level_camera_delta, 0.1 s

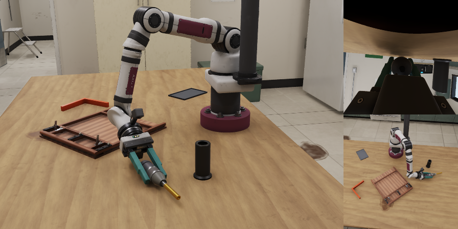R -53 476 908, 43 40 -81, 88 0 47, 36. Camera 1254, -1 33 95, 100 2 0

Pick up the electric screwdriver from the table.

R499481500500500500464
